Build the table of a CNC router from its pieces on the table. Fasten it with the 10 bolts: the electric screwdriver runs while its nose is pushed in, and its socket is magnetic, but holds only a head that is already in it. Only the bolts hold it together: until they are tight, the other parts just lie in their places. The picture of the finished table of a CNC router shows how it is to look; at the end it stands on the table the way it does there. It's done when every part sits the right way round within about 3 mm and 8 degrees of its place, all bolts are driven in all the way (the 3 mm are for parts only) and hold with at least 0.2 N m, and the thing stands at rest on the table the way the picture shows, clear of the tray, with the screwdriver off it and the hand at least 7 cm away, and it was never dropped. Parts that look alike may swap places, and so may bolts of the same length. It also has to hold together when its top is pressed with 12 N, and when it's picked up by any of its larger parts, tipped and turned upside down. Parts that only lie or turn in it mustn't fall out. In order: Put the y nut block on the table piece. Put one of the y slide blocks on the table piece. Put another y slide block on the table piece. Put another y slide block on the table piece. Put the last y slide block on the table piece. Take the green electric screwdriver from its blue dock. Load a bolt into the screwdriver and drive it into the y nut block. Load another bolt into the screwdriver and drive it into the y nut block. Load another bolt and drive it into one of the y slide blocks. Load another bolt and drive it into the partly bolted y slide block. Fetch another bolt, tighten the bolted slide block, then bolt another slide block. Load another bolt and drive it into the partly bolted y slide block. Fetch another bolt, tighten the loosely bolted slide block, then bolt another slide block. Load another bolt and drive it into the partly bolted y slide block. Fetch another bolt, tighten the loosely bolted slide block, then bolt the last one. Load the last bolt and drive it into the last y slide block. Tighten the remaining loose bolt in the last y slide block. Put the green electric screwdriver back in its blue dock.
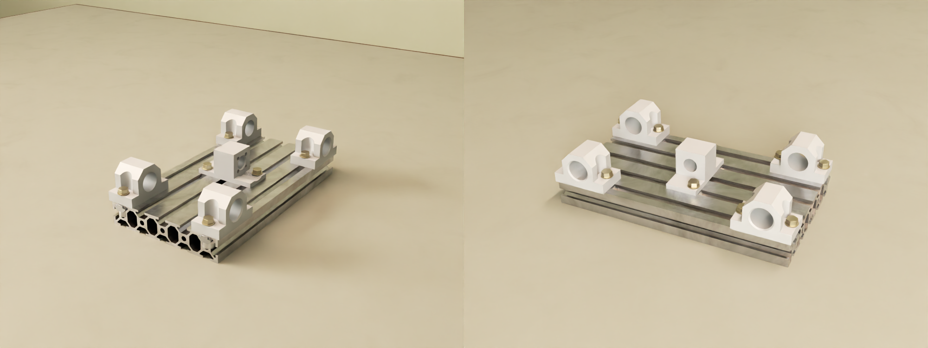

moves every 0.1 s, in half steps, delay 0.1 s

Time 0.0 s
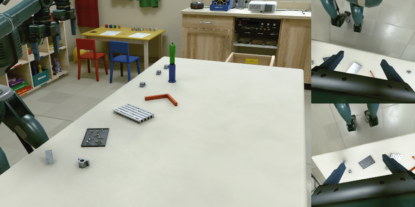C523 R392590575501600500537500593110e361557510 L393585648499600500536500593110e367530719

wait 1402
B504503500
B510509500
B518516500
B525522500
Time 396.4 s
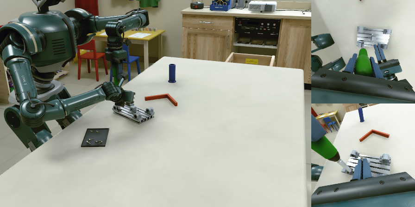C523 R469651608530550581594499466003e389627523 L454624612501600501563500422036e479570683

R509534519
R504526507
R501518502
R500512500
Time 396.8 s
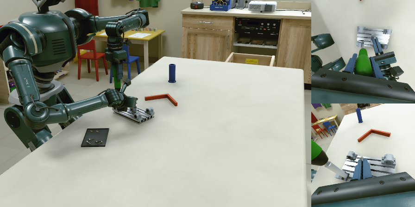C523 R471658612532548582593500464003e389631528 L454624612501600501563500422036e479570683

R500510500
L500502500
L500500500
L500498500
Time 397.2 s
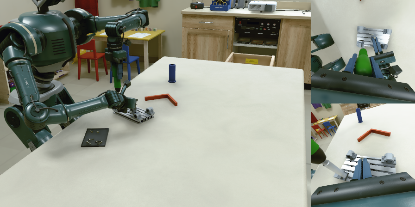C523 R471659612532547582593500464003e389631528 L454624612501600501563500422036e479570683

hold
hold
hold
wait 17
L500498500
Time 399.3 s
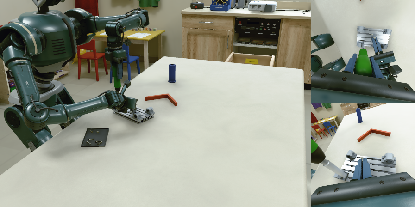C523 R471659612532547582593500464003e389631528 L454624612501600501563500422036e479569683

L501488502
L501478502
L500472500
L500470500
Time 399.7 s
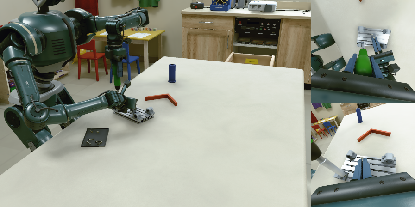C523 R471659612532547582593500464003e389631528 L454621612501600500563500422036e478569683

L500462500e497474500
R499502498 L503446497
R497482497500502500500 L515428490
R495464494503506497500 L525424480
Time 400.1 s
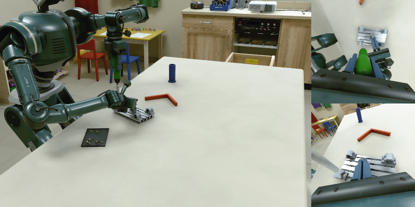C523 R471659612532547582593500464003e389631528 L454611612501600501563500422036e478564683

R490466485513512491500 L538442467
R482482476524518487500 L544468462
R478492469527522485500 L539486469
R479494470527524485500 L525492480
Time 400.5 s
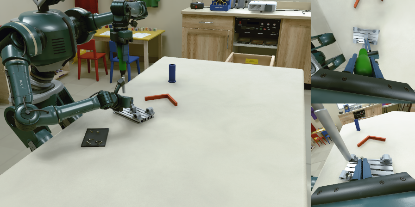C523 R468653608543535583589499454003e381632525 L462601605500600501563501422036e477559678

R482494476524522487500
R488492484518516490500
R500488500510510494500 L500500500
R508486512506504498500
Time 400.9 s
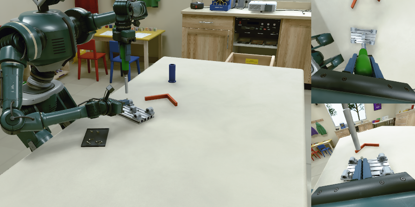C523 R465651604557518580581500442003e367637527 L465600603501600501563500422036e477559677

R506492510
hold
hold
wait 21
R499498498500502500500
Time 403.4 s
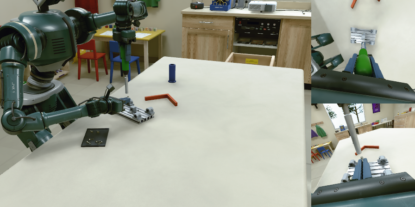C523 R467650606558517580581500441003e367637528 L465600603501600501563500422036e477559677

R495492497500506500500
R493490495500506500500
R495488497
R497488500
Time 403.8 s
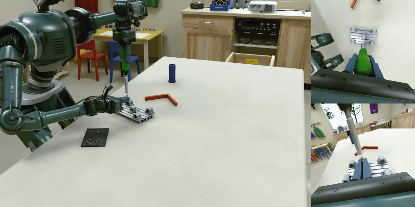C523 R466648605561517578579500438003e366636526 L465600603501600501563500422036e477559677

R498488501
R500490500
R500490500
R500492500500496500500
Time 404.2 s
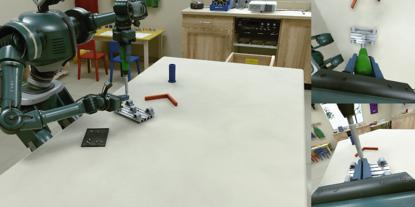C523 R466646605561517578579501438003e366635525 L465600603501600501563500422036e477559677

R501496502500486500500
R501496502500476497500
R500498500500472497500
R500496500500478500500
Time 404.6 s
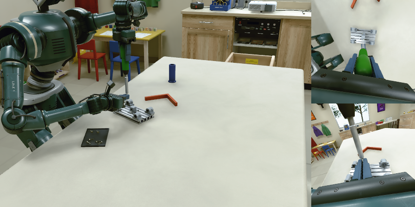C523 R466645605550516585586500449003e369636526 L465600603501600501563500422036e477559677

R500500500500488500500
hold
hold
hold
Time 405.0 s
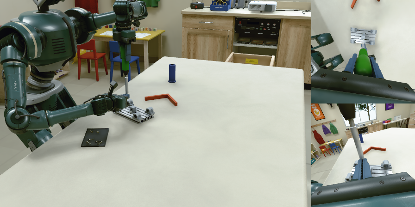C523 R465645605544516589590500456002e372636527 L465600603501600501563500422036e477559677

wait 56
R500500500500500500515
R500500500500500500510
hold
hold
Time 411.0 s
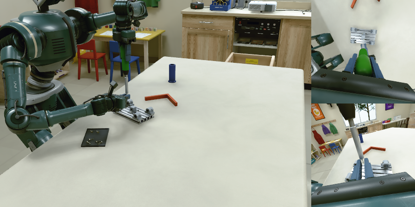C523 R465645605544516588590500456012e372636527 L465600603501600501563500422036e477559677

R497500497
R490496482
R480494465500502503500
R476494454499506508500
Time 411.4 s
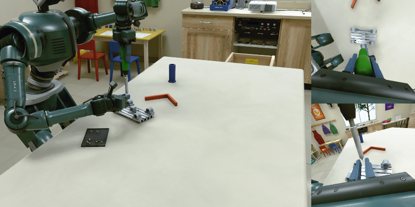C523 R465645603544517588590500456012e371635526 L465601603501600501563500422036e477559677

R476496454501512513500 L497498503
R481500466500520518500 L485504513
R489504478500526524500 L469512525e500498521
R493506485498526525500 L450520541
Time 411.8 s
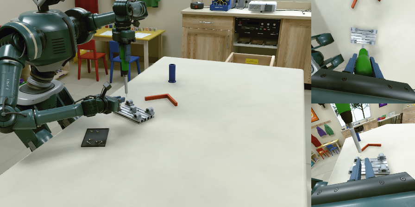C523 R460644594550521584585508448012e363630519 L463601604501600501563500422036e477559678

R491508487498526525500 L440526553
R490508485500526527500 L441534551
R490506485500526527500 L450540543
R490506485500526527500 L468544528
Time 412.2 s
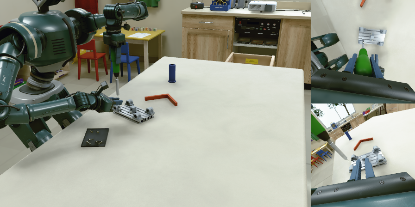C523 R458646591560533573570522432012e360621512 L452607614501600500563499422036e477561685

R488508486500526527500 L486542512
R487510485500528527500 L497532503e501510502
R488508484498528525500e488516511 L498520501
R488508484498528525500 L500508500
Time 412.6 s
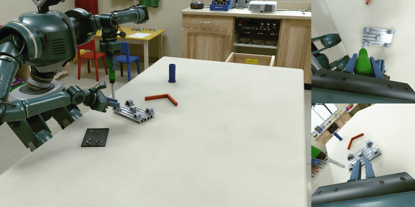C523 R455647588565546560550533420012e358621511 L447616618501600501563500422036e478565686

R490508485500526527500
R490508485500526527500 L500502500
R488506484498528525500 L500502500
R486508483498528525500 L500502500
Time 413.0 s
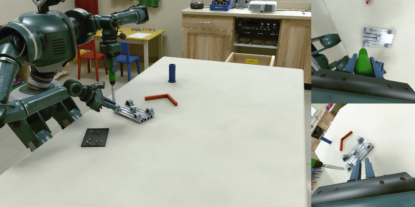C523 R453649585566560546526540412012e357624514 L447618618501600501563500422036e478565687

R484508485500526527500 L500502500
R487508485500526527500
R487506485498526525500 L500500500
R485506486498526525500 L500500500
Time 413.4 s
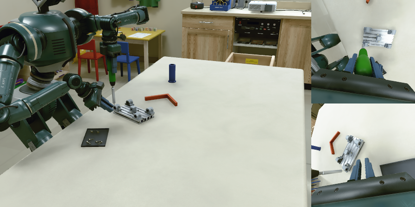C523 R450650581561573532499541409012e360627516 L447619618501600501563500422036e478566687

R483506486498526525500
R483506486498526525500
R484506488500526527500
R484508488500526527500
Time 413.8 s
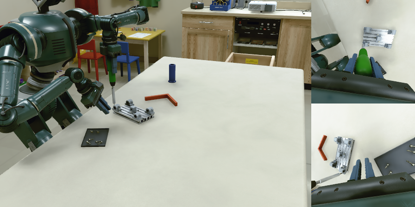C523 R446651578551584520474537411012e365630519 L447619618501600501563500422036e478566687

R483508486500526527500
R483506486498526525500e533502508
R481506487498526525500e535492501
R481506487498526525500e534484494
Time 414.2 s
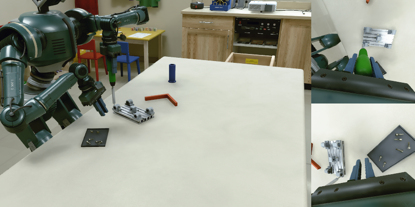C523 R443653575537592511450529418012e372631521 L447619618501600501563500422036e478566687

R481504487500526527500e535478491
R481504487500526527500e532478491
R481506487500526527500e529478491
R481508487498526525500e525478492
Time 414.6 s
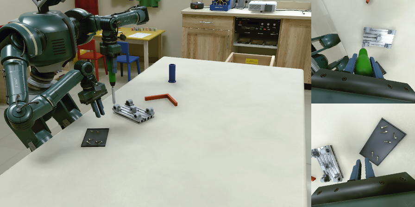C523 R439654573522597505433519428012e379627519 L447619618501600501563500422036e478566686

R481512487498526525500e521478490
R486532491499520520500e511478488
R492550494499512514500e501482486
R495548497501506507500
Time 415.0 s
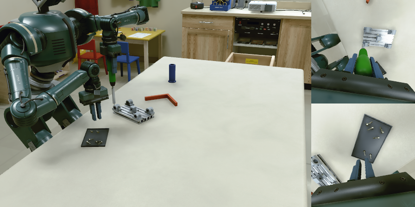C523 R435658570502600501417502444012e383623517 L447619618501600501563500422036e478566686

R499534498
R500518500
hold
hold
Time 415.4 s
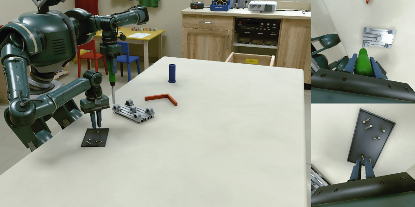C523 R435665569499600501416500446012e382623516 L447619618501600501563500422036e478566687

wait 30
R500502500
R500508500 L500500500
R498516501 L500502500
R498518501 L500504500
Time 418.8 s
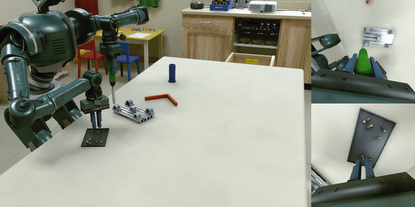C523 R435666569499600501416500446012e382623517 L447619618501600501563500422036e478566687

R498518501 L500504500
R500516500 L500502500
R500514500 L500502500
L500504500
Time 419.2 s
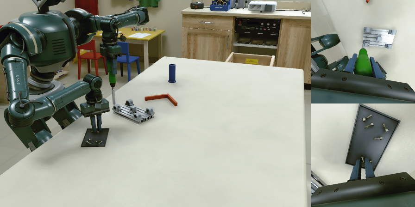C523 R434670570499600501416500446012e381624517 L447620618501600501563500422036e478567686

hold
hold
hold
hold
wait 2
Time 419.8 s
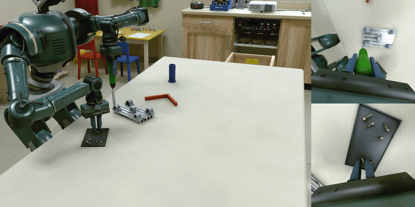C523 R434671570499600501416500446012e380624517 L447621618501600501563500422036e478567686

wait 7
R500500500500500500488 L500500500
L500502500
L500504500
L500504500
L500502500
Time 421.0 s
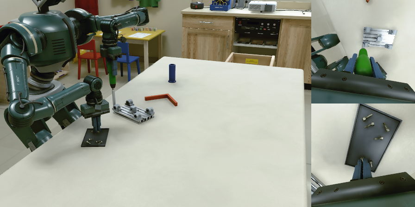C523 R434671570499600501416500446003e380624517 L448622618501600501563500422036e478567686

L500502500
L500502500
L500502500
hold
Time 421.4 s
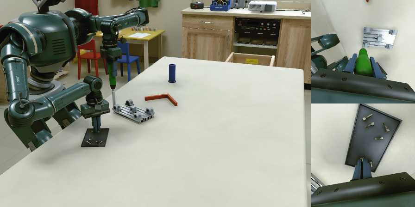C523 R434671570499600501416500446003e380624517 L448622618501600501563500422036e478568686

hold
hold
hold
hold
hold
hold
L500500500
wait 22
R500482500 L498502501
R500458500 L498506501
R504442505499494496500e519476489 L500508500
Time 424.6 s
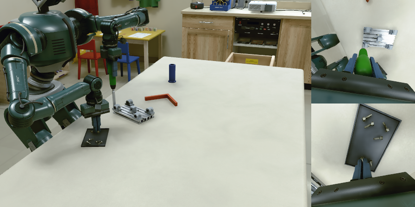C523 R434669570499600501416500446003e381624517 L448623618501600501563500422036e478568686

R509438508501486492500e524460482 L500508500
R516454512501478486500 L500508500
R521480518503472482500
R524494522503470479500
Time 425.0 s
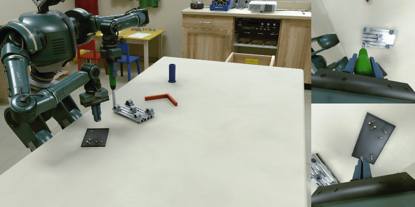C523 R436658571506600501422505438003e385618514 L448623618501600501563500422036e478568686

R524496519502468477500
R524496519502468477500
R524496519503468479500 L500508500
R524496522503468479500e495492494
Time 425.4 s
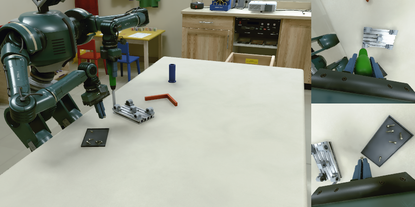C523 R441656576521598506440518422003e384617514 L448623618501600501563500422036e478568686

R524496522502468477500
R524494522502468477500
R521494521503468479500
R521496521503470479500
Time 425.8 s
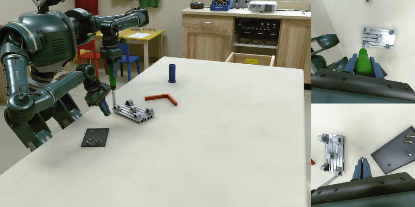C523 R446656580534593514464527411003e383616513 L448624618501600501563500422036e478569686

R523496523503470479500e489510502 L498508501
R523494523503468479500
R523492523502468477500
R521494521502468477500 L500506500
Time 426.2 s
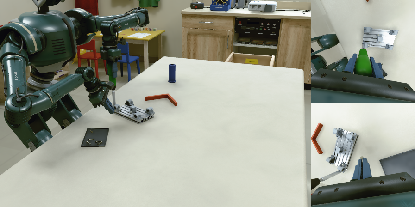C523 R451654585543587526491532406003e380617512 L447624618501600501563500422036e478569686

R520494523503468479500
R520494523501468480500
R521494521500470479500
R520492523503470479500
